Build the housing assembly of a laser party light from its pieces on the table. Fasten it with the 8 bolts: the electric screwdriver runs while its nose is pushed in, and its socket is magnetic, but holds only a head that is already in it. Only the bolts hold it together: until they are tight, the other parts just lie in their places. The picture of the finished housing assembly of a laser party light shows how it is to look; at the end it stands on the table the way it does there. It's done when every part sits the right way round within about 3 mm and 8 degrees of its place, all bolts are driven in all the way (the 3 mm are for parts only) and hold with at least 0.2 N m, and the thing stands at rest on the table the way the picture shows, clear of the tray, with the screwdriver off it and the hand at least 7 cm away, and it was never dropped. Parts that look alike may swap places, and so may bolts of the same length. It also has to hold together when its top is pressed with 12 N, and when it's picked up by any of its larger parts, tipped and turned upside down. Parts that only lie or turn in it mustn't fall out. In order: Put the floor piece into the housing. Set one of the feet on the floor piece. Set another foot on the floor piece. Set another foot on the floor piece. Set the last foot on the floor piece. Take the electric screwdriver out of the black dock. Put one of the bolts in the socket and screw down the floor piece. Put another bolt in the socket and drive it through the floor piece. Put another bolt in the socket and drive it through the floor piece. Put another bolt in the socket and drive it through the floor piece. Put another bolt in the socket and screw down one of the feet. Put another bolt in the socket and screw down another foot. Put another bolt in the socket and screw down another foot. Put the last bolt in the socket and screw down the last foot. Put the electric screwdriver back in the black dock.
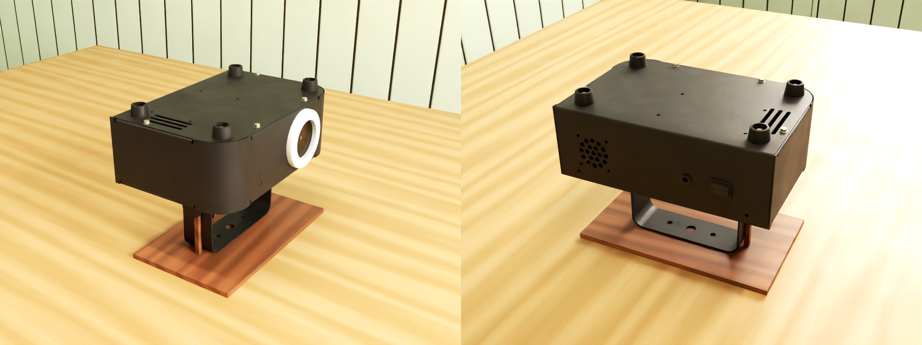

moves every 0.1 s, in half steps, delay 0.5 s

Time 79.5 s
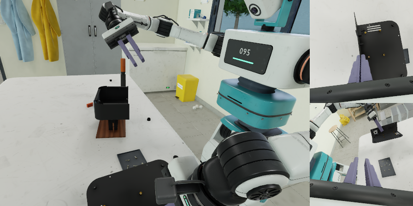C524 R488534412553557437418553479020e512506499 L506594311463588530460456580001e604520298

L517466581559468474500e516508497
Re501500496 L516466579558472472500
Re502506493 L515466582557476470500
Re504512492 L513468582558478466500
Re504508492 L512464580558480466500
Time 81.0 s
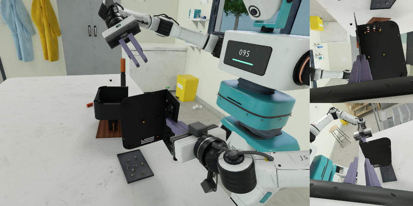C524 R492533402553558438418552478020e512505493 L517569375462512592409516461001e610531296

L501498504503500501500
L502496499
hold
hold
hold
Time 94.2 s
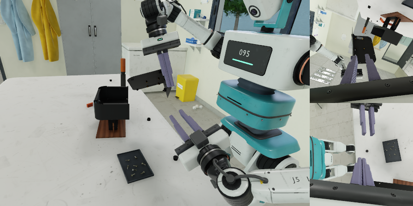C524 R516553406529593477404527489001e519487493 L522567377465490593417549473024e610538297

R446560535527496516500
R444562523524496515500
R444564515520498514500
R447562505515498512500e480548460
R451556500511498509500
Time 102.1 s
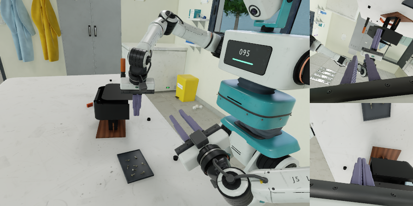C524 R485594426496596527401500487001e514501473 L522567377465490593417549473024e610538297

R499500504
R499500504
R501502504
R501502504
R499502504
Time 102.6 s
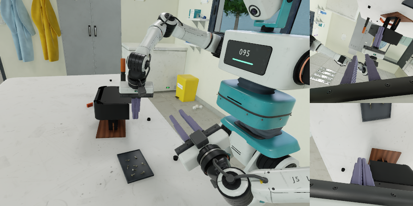C524 R484597426496596527401499486001e513503472 L522567377465490593417549473024e610538297

hold
hold
hold
hold
hold
hold
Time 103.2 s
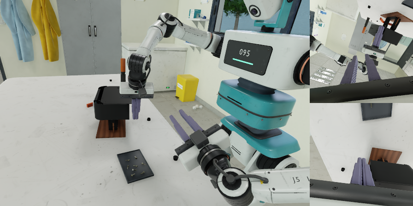C524 R484598427495596528401499486001e513503472 L522567377465490593417549473024e610538297

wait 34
R499504504497500499514
R499504504497500499508
hold
hold
hold
hold
hold
R501500497
R502496493
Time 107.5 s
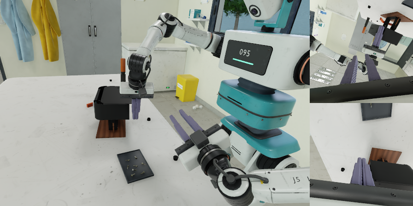C524 R484598427495596528401499486008e513503472 L522567377465490593417549473024e610538297

R503484484
R503470478
R504454475
R504440475
R505434477500502500500
R507436483499508503500
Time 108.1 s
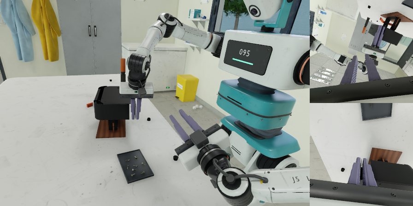C524 R484598427495596527401499486008e513503472 L522567377465490593417549473024e610538297

R515448506494530506500
R520460533489552510540e512456555
R519476557486568513540
R517488570484578514540
R512496574485584511540e508488605
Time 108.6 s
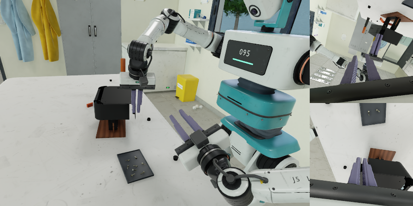C524 R485585420495596527401499486008e515498469 L522567377465490593417549473024e610538297

R509502575484584508540e506506606
R504508575485584505534e508524609
R500510574485584505500e513536606
R495518565486580503500e514540592
R491522554488574502500
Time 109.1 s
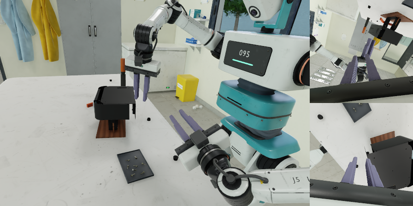C524 R490575431496598518407490536037e519488485 L522567377465490593417549473024e610538297

R493524534494552500500
R495520516497526499500e503522520
R496514506500510500500
R496508501e496516506
R500502500500500500500
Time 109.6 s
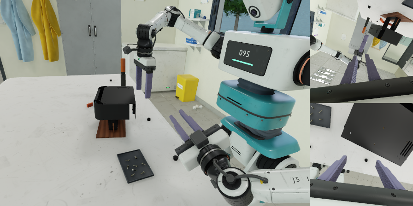C524 R491578451499600504461496592090e522494514 L522567377465490593417549473024e610538297

hold
R500500500
hold
hold
hold
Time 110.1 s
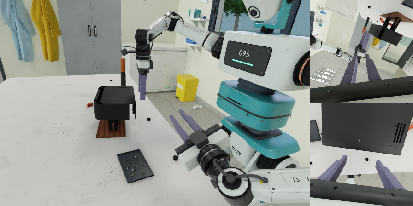C524 R490582456500600501486499599090e523500520 L522567377465490593417549473024e610538297

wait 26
R497502499
R492508496
R484514495
R477518493
R475516494
R475510494
R477504495
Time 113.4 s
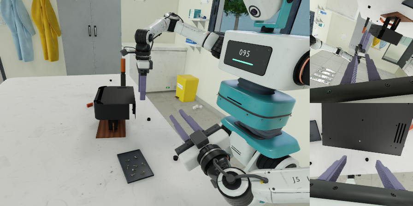C524 R490583456500600501486499599090e522500520 L522567377465490593417549473024e610538297

R478500497
R478500497
R480500498
R484500497
R487500498
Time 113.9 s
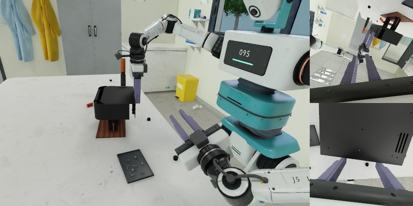C524 R484586454501600501486499599090e520502516 L522567377465490593417549473024e610538297

R491500499
R493500498
R493500498
hold
hold
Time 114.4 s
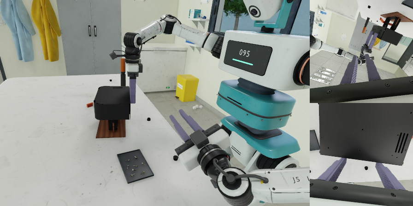C524 R479586453500600501486499599090e518503514 L522567377465490593417549473024e610538297

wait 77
R502498499 L503504495492500507500
R509494501 L507510489479500518500
R518482502 L511520488460502537500
R525468504 L510530492441504556510
R522464503 L509536501431510564500
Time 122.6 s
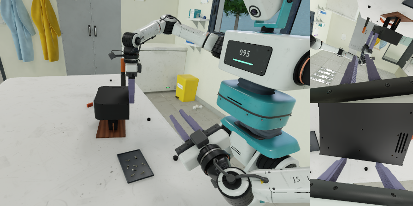C524 R478586453500600501486499599090e518503513 L522567377465490593417549473024e610538297

R516466503 L509540508427518565500
R509478501 L506542513429526564500e493464498
L506542517430532562500
R500500500 L506542519429540558500
L506542519430546555500
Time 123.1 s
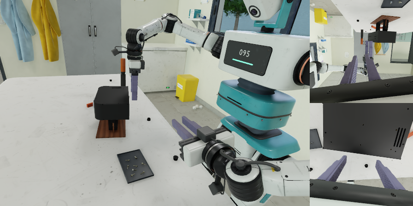C524 R482581454500600501486499599090e519501515 L524572375466513593407508465024e613534296

L506544519433552550500
L506546519435558545500
L505546520436564541500e425448534
L505546521438568536500
L505546520440572529500
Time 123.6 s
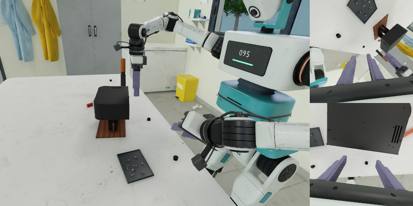C524 R483577454500600501486499599090e521500517 L526582380473554580419443511034e611525296

L504546518443576524500
L504544518446580516500e410468577
L505546515448582509500
L506550513453582503500
L506552511459576497500
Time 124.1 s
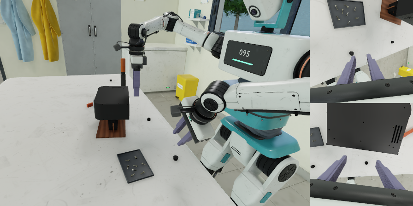C524 R483577454500600501486499599090e521499516 L528595386484585550473448581034e593513303

L503546509471556495500
L502534506484532497500
L501520502494512500500
L500510500
L500506500500500500500
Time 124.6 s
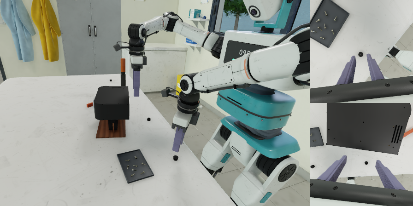C524 R483577454500600501486499599090e521499517 L529608390499599511547491588034e569507324

L500502500
hold
hold
hold
hold
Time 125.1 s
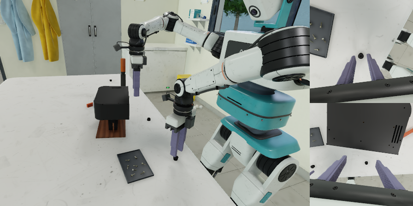C524 R483577454500600501486499599090e521499517 L530614391501600499565500576034e561510335

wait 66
L500502500e499494504
L499510498
L499518498
L499524498
L500524500
L500518500
L500510500
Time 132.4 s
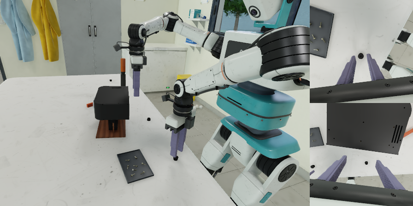C524 R483578454500600501486499599090e521500517 L530615391502600499565499576034e561510335

L500506500
hold
hold
L499498498500500500466
hold
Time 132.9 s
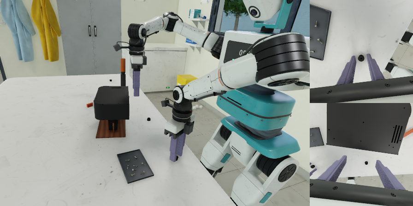C524 R483577454500600501486499599090e521500517 L530620391502600499565499576034e560513336

L500500500
hold
hold
hold
hold
hold
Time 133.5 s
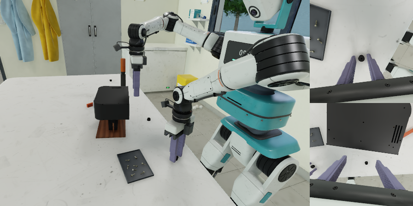C524 R483577454500600501486499599090e521500517 L530621391502600499565499576031e560513336

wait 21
R503492495494494500500 L500492500
R510478486486484496500e508498518 L500480500501500502500
R523468469470468493500 L500458500510504505500
R536464450455450492460 L501434497522508509500
R546466438446442495460 L504422492537512515500
R552470430443442500460 L504420488546516518500
R555474426441444505500 L505422484552518523500
